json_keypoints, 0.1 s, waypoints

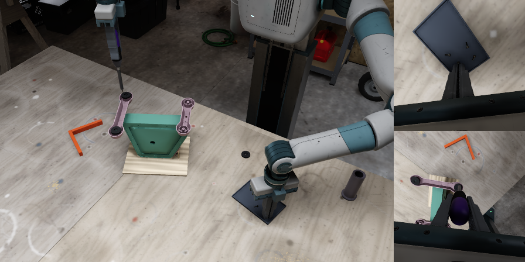R 578 -320 371, 0 0 -100, -86 -52 0, 33. L 625 266 15, 1 1 -100, -73 68 0, 3. Base. Camera 1266 409 976, -61 -38 -70, -53 85 0
{"right": {"points": [577.3, -319.4, 490.7, 600.6, -306.1, 370.8, 555.0, -333.5, 370.7]}, "left": {"points": [623.9, 265.0, 135.2, 616.9, 273.9, 15.2, 633.3, 258.5, 15.2]}, "base": [0.0, 0.0, 0.000]}

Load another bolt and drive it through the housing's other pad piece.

{"right": {"points": [578.4, -319.0, 491.1, 597.2, -308.5, 371.1, 560.3, -330.9, 371.1]}, "left": {"points": [624.0, 265.3, 135.4, 616.2, 275.2, 15.4, 634.4, 258.2, 15.4]}, "base": [0.0, 0.3, 0.000]}
